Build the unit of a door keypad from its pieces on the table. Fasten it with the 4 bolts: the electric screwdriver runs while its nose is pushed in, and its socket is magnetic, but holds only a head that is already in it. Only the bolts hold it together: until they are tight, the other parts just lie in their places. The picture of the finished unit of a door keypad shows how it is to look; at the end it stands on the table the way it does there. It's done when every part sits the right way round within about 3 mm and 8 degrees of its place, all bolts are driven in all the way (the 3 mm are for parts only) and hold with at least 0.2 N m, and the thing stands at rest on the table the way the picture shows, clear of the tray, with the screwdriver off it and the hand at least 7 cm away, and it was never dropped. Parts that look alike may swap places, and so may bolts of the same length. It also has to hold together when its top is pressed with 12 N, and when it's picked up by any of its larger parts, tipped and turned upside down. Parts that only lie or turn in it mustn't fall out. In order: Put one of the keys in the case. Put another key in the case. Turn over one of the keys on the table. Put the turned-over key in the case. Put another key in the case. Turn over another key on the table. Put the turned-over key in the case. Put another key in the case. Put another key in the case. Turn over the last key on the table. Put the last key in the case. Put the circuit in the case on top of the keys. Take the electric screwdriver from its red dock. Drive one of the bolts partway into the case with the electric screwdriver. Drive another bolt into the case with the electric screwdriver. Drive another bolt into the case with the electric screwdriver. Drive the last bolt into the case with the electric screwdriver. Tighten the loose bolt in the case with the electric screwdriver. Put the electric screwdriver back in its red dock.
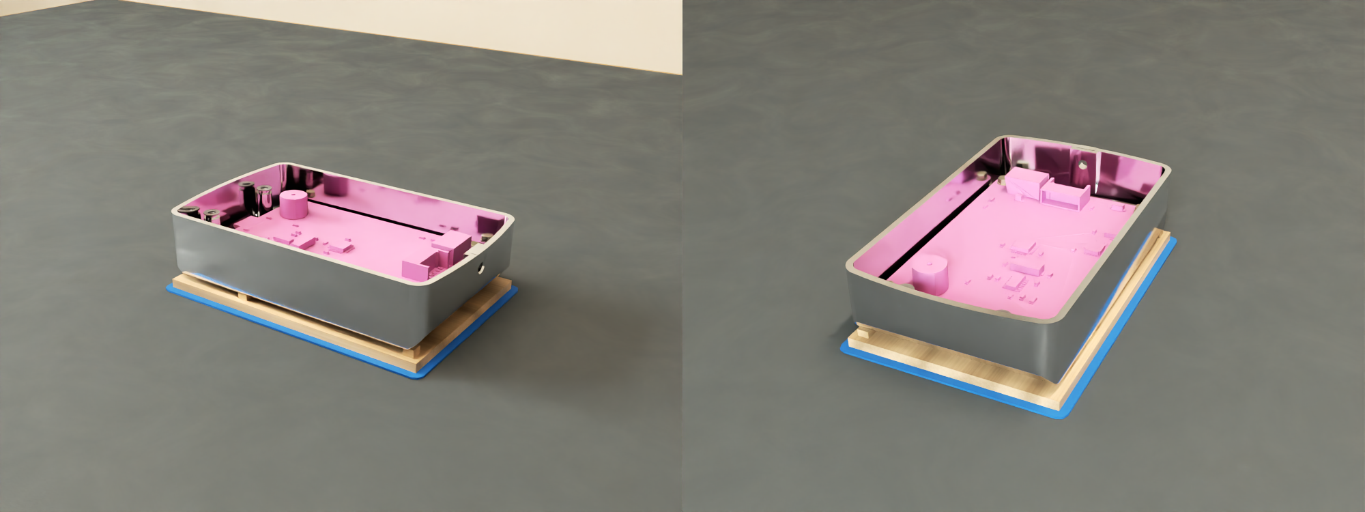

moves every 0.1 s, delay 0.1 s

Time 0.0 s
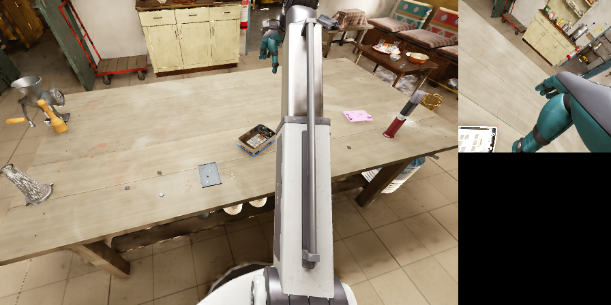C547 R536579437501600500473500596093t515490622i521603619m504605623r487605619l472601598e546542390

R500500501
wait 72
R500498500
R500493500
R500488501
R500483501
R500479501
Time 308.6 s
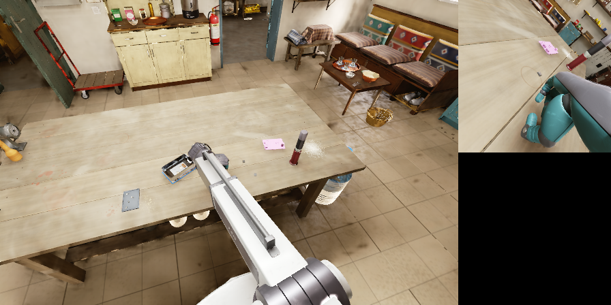C547 R491712416500600500586500550009t518528604i518567605m506537587r491532579l482532570e478654377

R552505494500505499500
R552505494500505499500
R551505495500505500500
R551505497500506500500
R551505498500506499500
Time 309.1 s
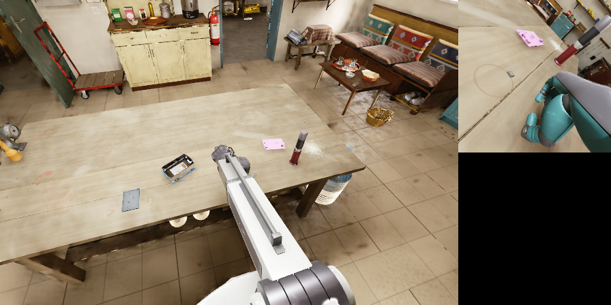C548 R521719417500600500591501542009t518528604i518567605m506537587r491532579l482532570e502660379

R551505497500505499500
R549504498500505499500
R544503499500505499500
R534502499
R524501499500502499500
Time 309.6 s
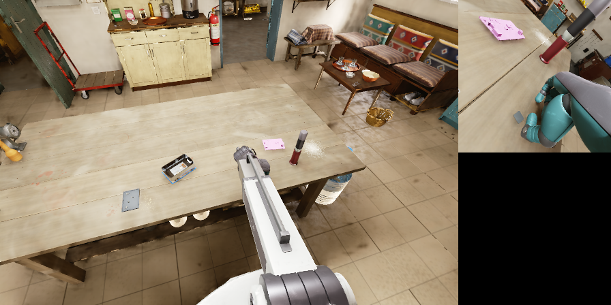C548 R545721416500600500594500533009t518528604i518567605m506537587r491532579l482532570e522662379

R513500500
hold
hold
hold
hold
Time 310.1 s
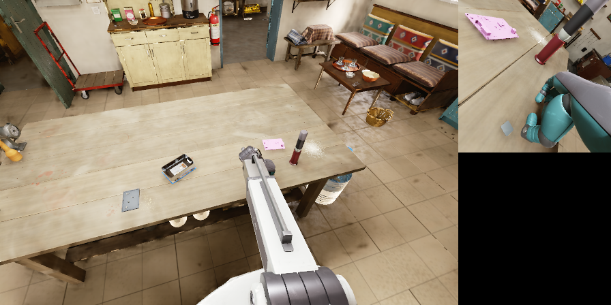C548 R550721416501600500595499532009t518528604i518567605m506537587r491532579l482532570e527662379

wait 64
R499500500500501500500
R498498500500503500500
R495496500500506500500
R490494499500510500500
R487495498500513500500
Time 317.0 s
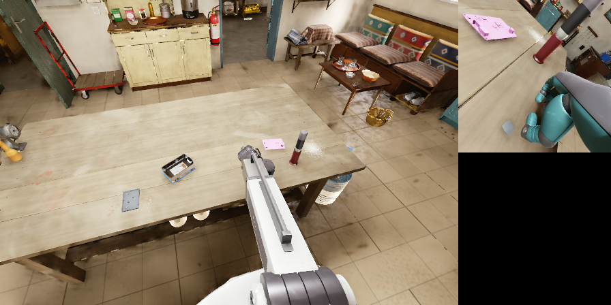C548 R549720415501600500596499528009t518528604i518567605m506537587r491532579l482532570e526662380

R484499499500516500500
R484505499499517501500
R484511499499516501500
R486513499499514500500
R490512500500510500500
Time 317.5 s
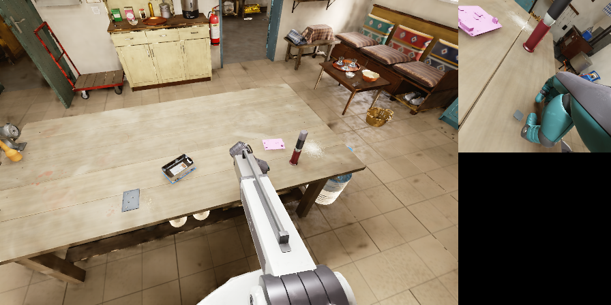C548 R541721414500600500600500501009t518528604i518567605m506537587r491532579l482532570e518663386

R494509501500506500500
R497504501500503500500
hold
hold
hold
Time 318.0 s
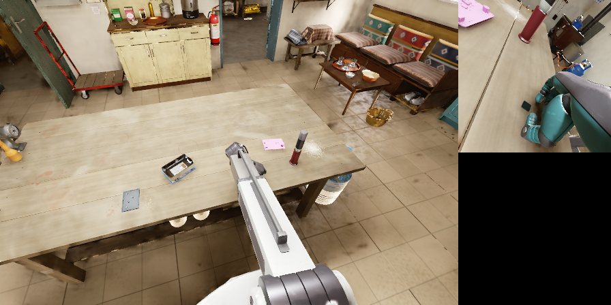C548 R538725414501600500600499490009t518528604i518567605m506537587r491532579l482532570e514666389

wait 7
R501503503499503500500
R501507506499507500500
R501509507500506500500
R501508506
R501506503
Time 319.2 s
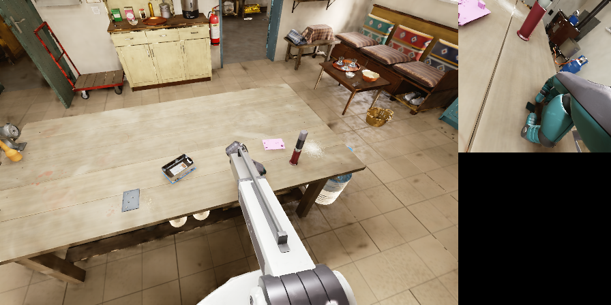C548 R538727416501600500599499484009t518528604i518567605m506537587r491532579l482532570e514668393

R501504502
R500503501
R500503501
Ri500501501
hold
Ri499502502
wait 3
Ri499503502
Rt500501500i499502502
